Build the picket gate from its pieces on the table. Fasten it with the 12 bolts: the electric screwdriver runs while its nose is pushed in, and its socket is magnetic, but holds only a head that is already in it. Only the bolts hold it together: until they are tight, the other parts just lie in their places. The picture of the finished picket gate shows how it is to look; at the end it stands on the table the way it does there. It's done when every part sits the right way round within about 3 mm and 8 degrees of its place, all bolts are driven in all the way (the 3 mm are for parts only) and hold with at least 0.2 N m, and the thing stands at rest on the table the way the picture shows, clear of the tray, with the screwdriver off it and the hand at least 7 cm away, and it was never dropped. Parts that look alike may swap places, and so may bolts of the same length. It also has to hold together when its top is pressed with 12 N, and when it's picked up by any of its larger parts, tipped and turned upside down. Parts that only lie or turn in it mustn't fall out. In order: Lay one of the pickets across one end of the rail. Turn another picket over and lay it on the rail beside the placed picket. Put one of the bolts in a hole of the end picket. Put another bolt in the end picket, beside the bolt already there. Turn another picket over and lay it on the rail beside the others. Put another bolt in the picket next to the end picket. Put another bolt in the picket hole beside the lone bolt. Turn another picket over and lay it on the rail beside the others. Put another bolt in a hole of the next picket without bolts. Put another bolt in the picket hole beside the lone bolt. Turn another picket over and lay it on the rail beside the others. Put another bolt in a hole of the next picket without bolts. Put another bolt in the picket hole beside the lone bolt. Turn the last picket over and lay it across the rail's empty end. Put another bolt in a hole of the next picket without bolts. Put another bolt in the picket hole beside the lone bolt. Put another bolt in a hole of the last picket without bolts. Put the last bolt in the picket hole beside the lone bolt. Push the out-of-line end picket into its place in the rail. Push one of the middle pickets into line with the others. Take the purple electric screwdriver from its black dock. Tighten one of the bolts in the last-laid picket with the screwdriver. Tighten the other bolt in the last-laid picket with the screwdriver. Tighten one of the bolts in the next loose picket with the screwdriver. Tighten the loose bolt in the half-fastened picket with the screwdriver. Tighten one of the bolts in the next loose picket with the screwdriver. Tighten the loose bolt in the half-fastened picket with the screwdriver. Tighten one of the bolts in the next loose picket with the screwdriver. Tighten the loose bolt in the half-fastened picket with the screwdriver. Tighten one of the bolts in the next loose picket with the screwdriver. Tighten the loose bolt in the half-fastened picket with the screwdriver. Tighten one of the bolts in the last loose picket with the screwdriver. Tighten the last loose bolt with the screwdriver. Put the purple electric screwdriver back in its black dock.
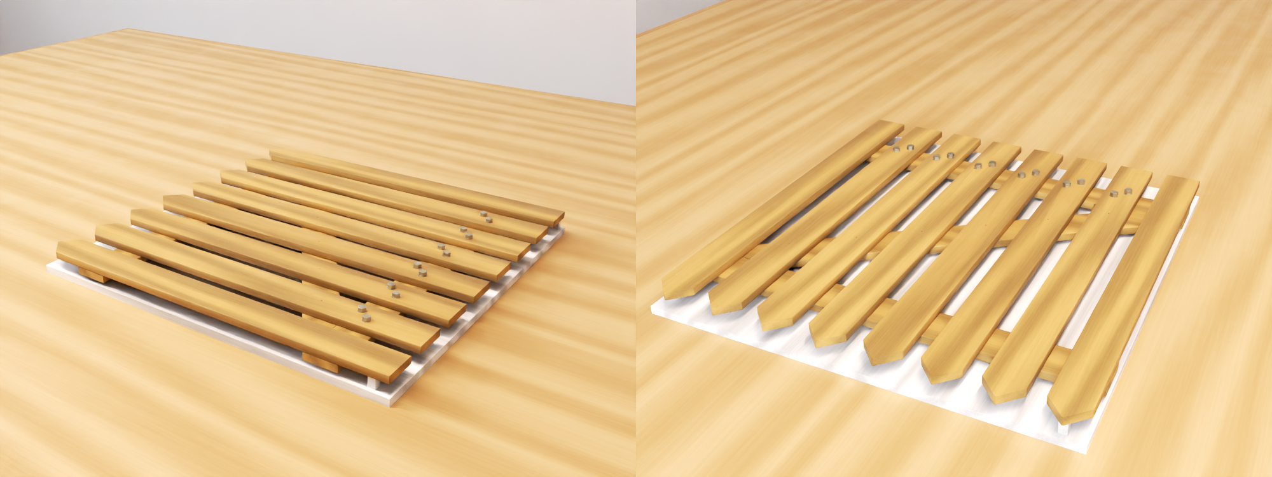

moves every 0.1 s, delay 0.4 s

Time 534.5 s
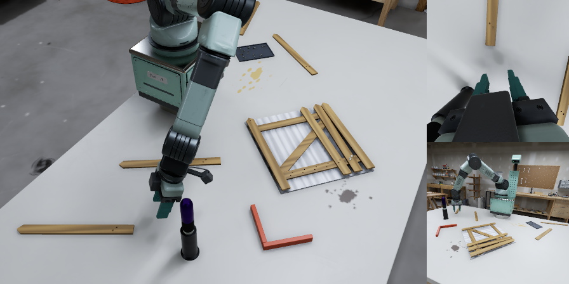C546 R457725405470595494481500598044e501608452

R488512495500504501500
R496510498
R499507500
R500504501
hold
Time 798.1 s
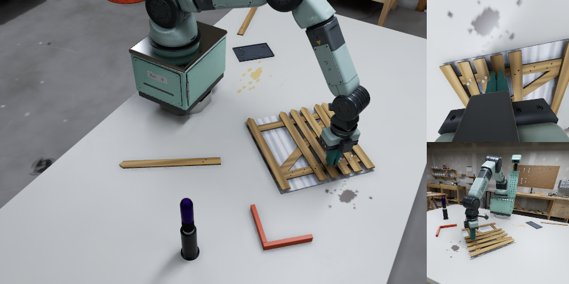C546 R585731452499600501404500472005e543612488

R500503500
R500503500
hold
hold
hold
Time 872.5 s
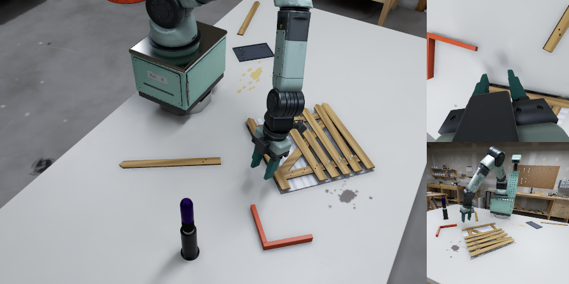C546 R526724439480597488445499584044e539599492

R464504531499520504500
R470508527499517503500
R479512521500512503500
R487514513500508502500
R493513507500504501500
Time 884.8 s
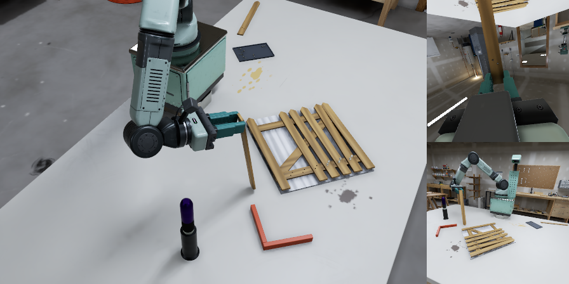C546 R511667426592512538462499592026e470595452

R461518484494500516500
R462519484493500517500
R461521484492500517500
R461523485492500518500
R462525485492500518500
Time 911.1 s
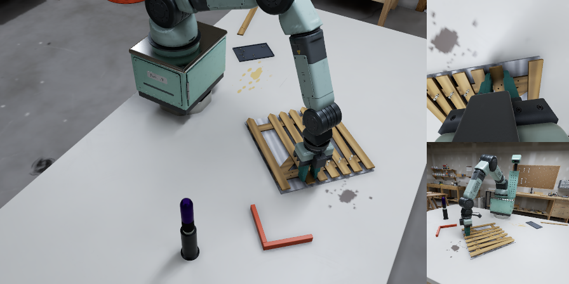C546 R566735442500600499404500471026e537610480

hold
hold
R500502500500500500504
hold
hold
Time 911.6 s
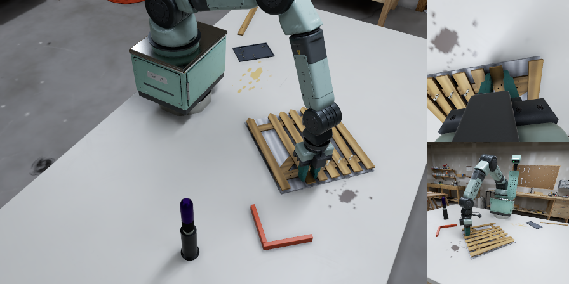C546 R566735442500600499404500471026e537610480

hold
hold
hold
hold
hold
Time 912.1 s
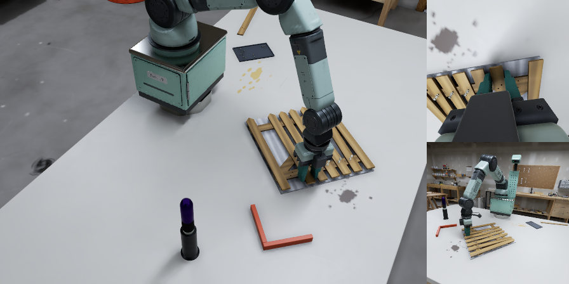C546 R566735442500600499404500471030e537610480

hold
hold
hold
hold
hold
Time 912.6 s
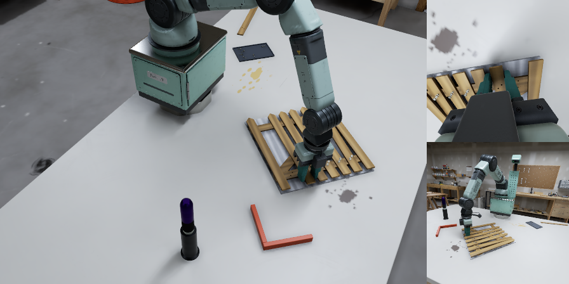C546 R566735442500600499404500471030e537610480

hold
hold
hold
hold
hold
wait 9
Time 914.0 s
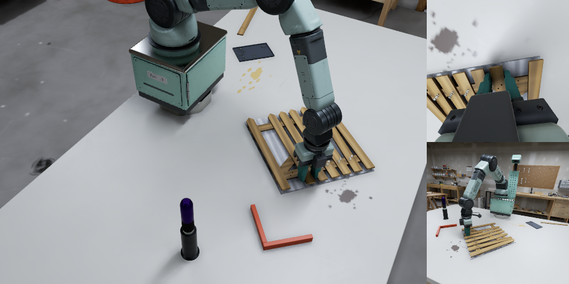C546 R566735442500600499404500471030e537610480

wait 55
R500500500
R500498500
R500494500
R500489500
R499486504500498500500
R498486510500495500497
R497488521500489500500
R495489531500483500497
R493492540500479500500
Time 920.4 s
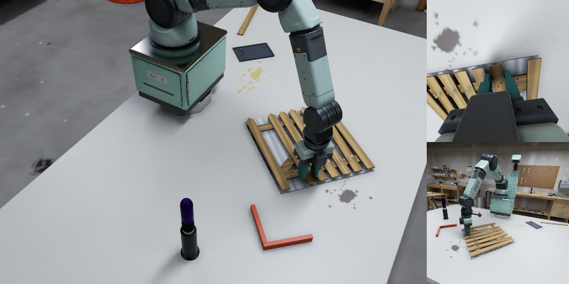C546 R566733442500600499404500471030e537608481

R492494546500475500497
R491495550501473500500
R491495552501472500497
R491495551500472500500
R492496551500472500497
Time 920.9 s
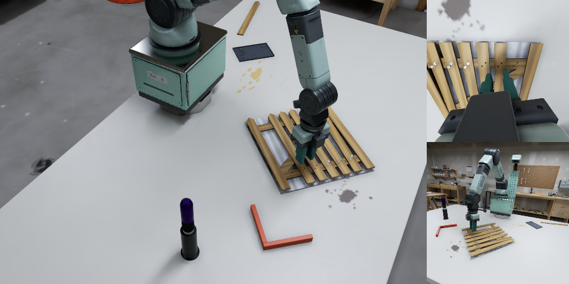C546 R563727457501600499416500446022e534596488

R492498549501473501500
R491500552501472501497
R490500550500472500500
R490500551500472500500
R490500551501473500500
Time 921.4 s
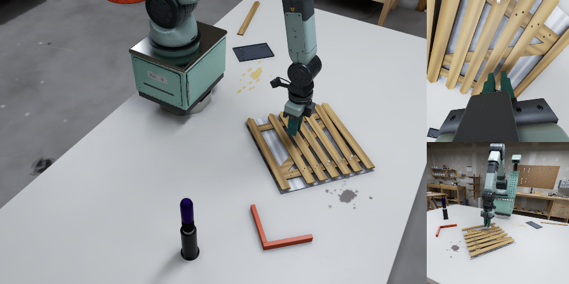C546 R559724484502600500453500412016e534589499

R491500552501473500500
R491499551500472500500
R491500551500472500503
R492500551501473500500
R493500553501472500500
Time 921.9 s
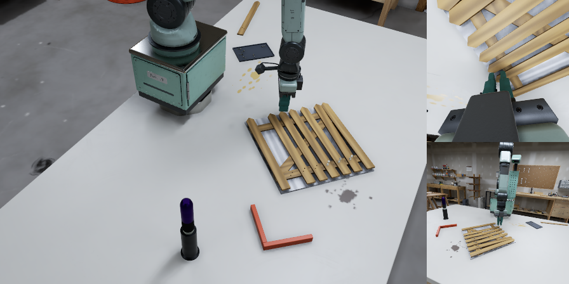C546 R554724511501600501502501400013e537586515

R492500552500472500497
R491500550500473500500
R490500549500473500500
R489499550500472500500
R490500550500473500500
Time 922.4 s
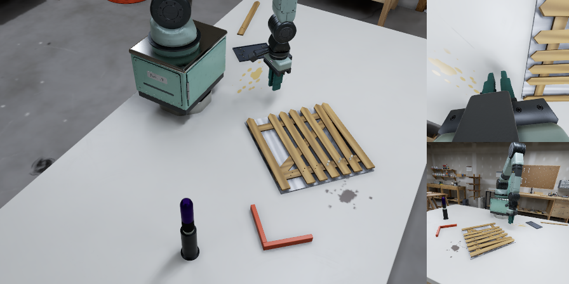C546 R550724536501600502547501412016e538585532

R491501551500473500500
R491503551500473500500
R492504552500472500503
R492504551500473499500
R491504550500473499500
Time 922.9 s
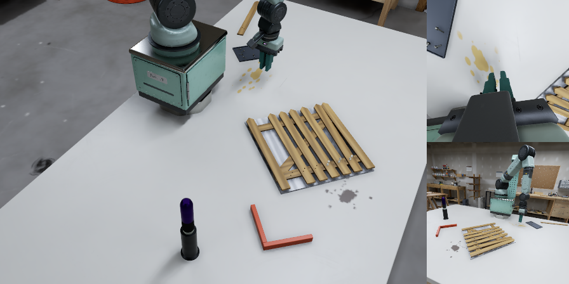C546 R544724565500600501587501450013e532585559

R491506546500475500497
R492508542500478500500
R495510530500484500500
R497511520500490500497
R499510509501495500500
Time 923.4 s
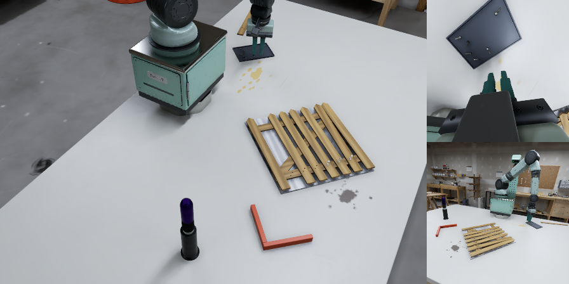C546 R539726592500600501600500498016e526590575

R500507503
R501504500500500500500
hold
hold
hold
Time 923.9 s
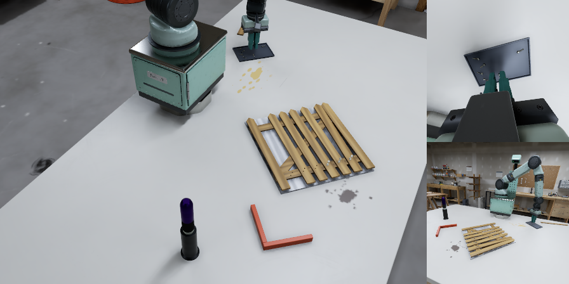C546 R537731604500600501598500520010e526595581

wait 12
R500500499
R501503497500501500500
R502506495500502500500
R502510494500503500500
R501512494500503500500
R500511497
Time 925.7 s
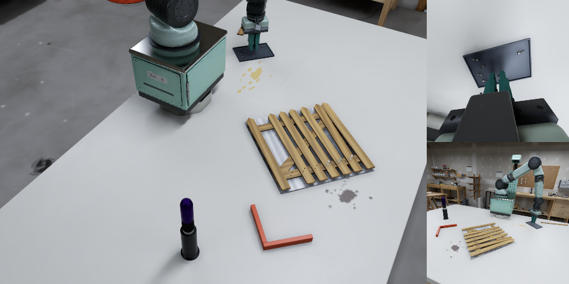C546 R537732604500600501598500520010e526595582

R500508499
hold
hold
hold
hold
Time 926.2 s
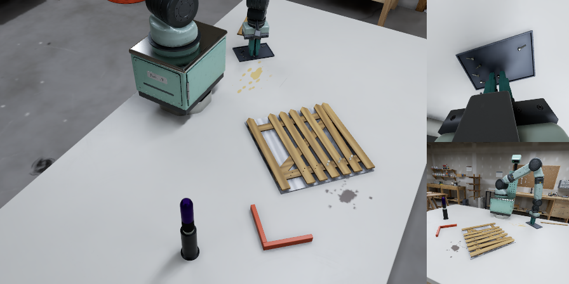C546 R538737601500600501599500516010e528599583

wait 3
R500501500
hold
R501501500
R501501500500500500497
R500502500500500500504
hold
